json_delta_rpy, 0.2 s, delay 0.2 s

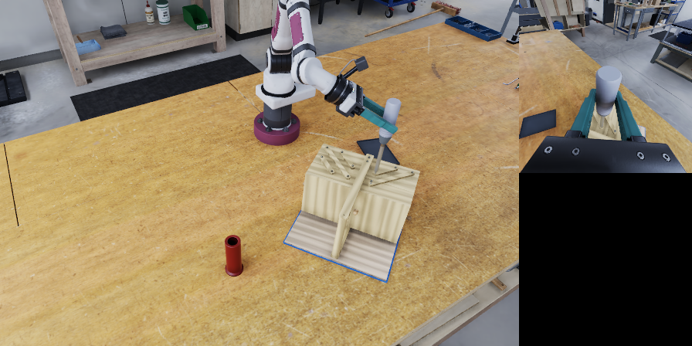R 485 8 331, 57 67 -48, 75 -66 -2, 33. Camera 1007 -669 880, -64 38 -67, 50 86 1

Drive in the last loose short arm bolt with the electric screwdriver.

{"arm": {"position": {"x": 0.0, "y": -0.2, "z": -1.2}, "grip": 0.00}}
